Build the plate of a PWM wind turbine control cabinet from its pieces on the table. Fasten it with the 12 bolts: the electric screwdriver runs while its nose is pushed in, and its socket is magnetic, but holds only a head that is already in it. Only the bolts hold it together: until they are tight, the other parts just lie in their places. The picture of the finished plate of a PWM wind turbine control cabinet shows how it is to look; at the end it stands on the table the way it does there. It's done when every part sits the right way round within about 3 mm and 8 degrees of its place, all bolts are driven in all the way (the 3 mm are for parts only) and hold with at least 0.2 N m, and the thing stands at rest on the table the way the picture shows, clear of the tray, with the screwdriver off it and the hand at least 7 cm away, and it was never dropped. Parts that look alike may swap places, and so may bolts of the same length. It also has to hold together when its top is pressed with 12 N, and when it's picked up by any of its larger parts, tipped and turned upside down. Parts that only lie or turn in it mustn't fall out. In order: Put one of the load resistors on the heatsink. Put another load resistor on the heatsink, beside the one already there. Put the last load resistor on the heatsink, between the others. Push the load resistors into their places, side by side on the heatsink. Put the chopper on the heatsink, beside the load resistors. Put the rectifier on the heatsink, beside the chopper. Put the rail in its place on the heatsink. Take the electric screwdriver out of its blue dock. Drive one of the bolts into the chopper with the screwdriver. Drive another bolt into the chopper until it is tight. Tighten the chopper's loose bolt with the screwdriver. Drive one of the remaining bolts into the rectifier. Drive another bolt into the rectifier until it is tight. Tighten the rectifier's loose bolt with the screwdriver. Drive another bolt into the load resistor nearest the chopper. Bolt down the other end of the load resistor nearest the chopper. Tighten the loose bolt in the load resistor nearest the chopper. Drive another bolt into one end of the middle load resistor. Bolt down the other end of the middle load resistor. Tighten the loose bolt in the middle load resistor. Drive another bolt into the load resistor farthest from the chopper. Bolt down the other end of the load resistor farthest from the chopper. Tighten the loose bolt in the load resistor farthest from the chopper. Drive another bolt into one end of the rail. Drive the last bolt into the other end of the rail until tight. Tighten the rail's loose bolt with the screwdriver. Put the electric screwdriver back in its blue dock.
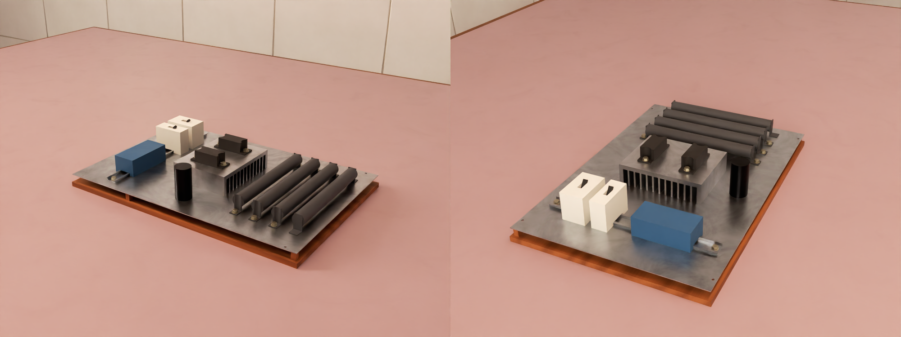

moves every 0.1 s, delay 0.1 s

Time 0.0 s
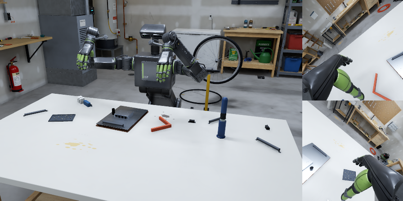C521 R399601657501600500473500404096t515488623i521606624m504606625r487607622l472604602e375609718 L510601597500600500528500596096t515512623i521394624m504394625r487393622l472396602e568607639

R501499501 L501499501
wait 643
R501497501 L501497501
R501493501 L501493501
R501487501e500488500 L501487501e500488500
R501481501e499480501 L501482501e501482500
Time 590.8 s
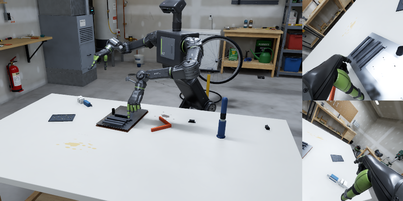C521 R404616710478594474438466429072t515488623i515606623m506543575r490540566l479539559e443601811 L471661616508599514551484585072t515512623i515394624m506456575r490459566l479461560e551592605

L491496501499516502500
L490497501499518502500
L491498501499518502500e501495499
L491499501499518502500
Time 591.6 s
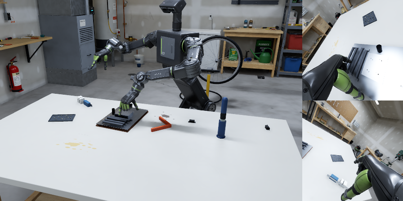C521 R404616710478594474438466429072t515488623i515606623m506543575r490540566l479539559e443601811 L462661617507599507588490547072t515512623i515394624m506456575r490459566l479461560e552590604

L491499501500518502500
L492498501500518502500
L491498501499518503500e494495500
L491499501499518503500
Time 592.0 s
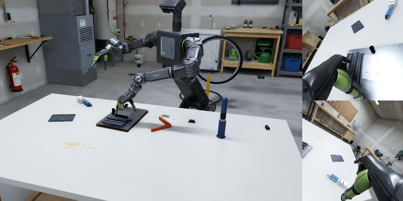C521 R404616710478594474438466429072t515488623i515606623m506543575r490540566l479539559e443601811 L457661617506600505597493522072t515512623i515394624m506456575r490459566l479461560e551589605

L491499501499518502500
L491499501499518502500
L490500501500518502500
L491500501500518502500
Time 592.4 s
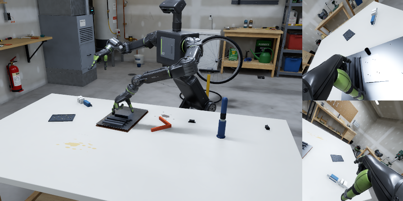C521 R404616710478594474438466429072t515488623i515606623m506543575r490540566l479539559e443601811 L452661618504600502600496495072t515512623i515394624m506456575r490459566l479461560e547588605

L491500501499517503500
L492501501499516503500
L493504501499513502500
L495506501500510501500
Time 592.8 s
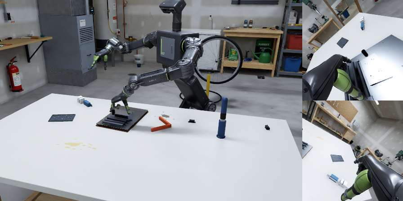C521 R404616710478594474438466429072t515488623i515606623m506543575r490540566l479539559e443601811 L448661618501600501596500471072t515512623i515394624m506456575r490459566l479461560e543591607

L497505501500506501500
hold
hold
L502499500
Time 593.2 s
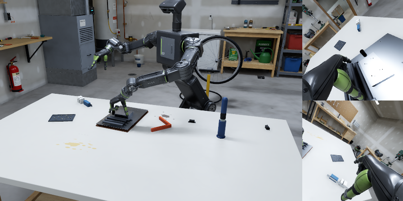C521 R404616710478594474438466429072t515488623i515606623m506543575r490540566l479539559e443601811 L446663618500600500593501464072t515512623i515394624m506456575r490459566l479461560e541594608

hold
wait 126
L501500500
L501507498500499500500
L502515497
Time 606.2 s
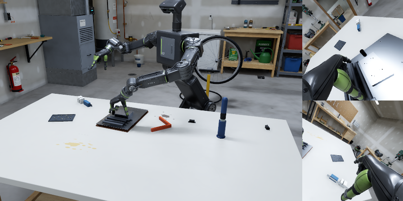C521 R404616710478594474438466429072t515488623i515606623m506543575r490540566l479539559e443601811 L447664618500600500593500464072t515512623i515394624m506456575r490459566l479461560e541594608

L502515498
L501509500
L501505501
L501504501e496499501
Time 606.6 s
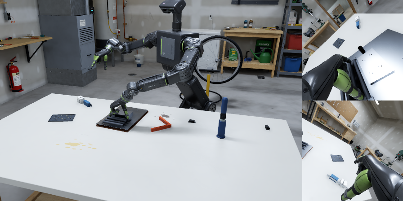C521 R404616710478594474438466429072t515488623i515606623m506543575r490540566l479539559e443601811 L447669617500600501594500465072t515512623i515394624m506456575r490459566l479461560e540597610

L501503499
L500501496
L500500495
L501500495
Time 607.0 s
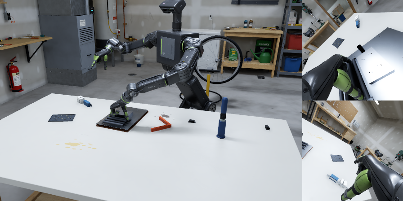C521 R404616710478594474438466429072t515488623i515606623m506543575r490540566l479539559e443601811 L447671617500600500594501465072t515512623i516394624m506456575r490459566l479461560e540597610

L501501496
L500501497
L500499499
L501498501
